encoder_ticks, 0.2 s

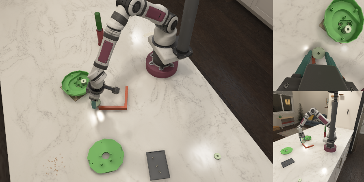R joints -24 44 103 -37 44 69, 396 106 36, 9 -25 -96, -59 -80 15, 46. Camera 464 763 943, -23 -56 -80, -92 39 -1
1776,2543,3216,1631,2546,2829,46

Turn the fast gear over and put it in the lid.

1781,2542,3215,1635,2547,2852,36
